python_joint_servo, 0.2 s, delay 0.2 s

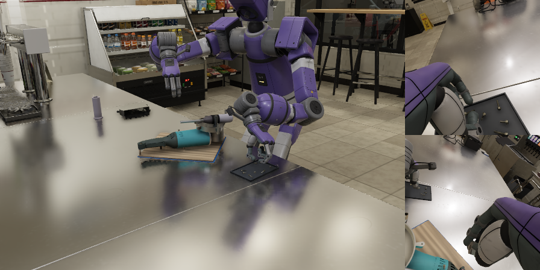R joints 100 35 -54 99 72 -76 10, 568 -55 226, -1 6 -100, 70 71 4, 0, tips 15 49 119, 23 53 124, 6 54 122, -10 43 56. L joints 57 28 -28 99 -7 -106 107, 562 306 35, 32 1 -95, -9 -99 -4, 5, tips 17 -32 106, 18 -62 108, 6 -43 74, -10 -40 66. Torso joints 376. Base. Camera 1572 925 572, -72 -61 -34, -64 77 -2
right.servo_j([1.747, 0.612, -0.951, 1.721, 1.257, -1.329, 0.181])
right.gripper.move(0.000)
right.move_thumb(0.015, 0.049, 0.119)
right.move_index(0.023, 0.053, 0.124)
right.move_middle(0.006, 0.054, 0.122)
right.move_ring(-0.010, 0.043, 0.056)
left.servo_j([1.003, 0.492, -0.491, 1.723, -0.125, -1.855, 1.869])
left.gripper.move(0.005)
left.move_thumb(0.017, -0.032, 0.106)
left.move_index(0.018, -0.062, 0.108)
left.move_middle(0.006, -0.043, 0.074)
left.move_ring(-0.010, -0.040, 0.066)
torso.move(0.376)
base.move(0.000, 0.000, 0.000)

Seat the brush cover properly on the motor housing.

right.servo_j([1.734, 0.616, -0.953, 1.725, 1.249, -1.318, 0.179])
right.move_thumb(0.018, 0.062, 0.113)
right.move_index(0.021, 0.041, 0.119)
right.move_middle(0.005, 0.047, 0.119)
right.move_ring(-0.010, 0.044, 0.055)
left.move_index(0.018, -0.061, 0.107)
left.move_ring(-0.010, -0.041, 0.066)
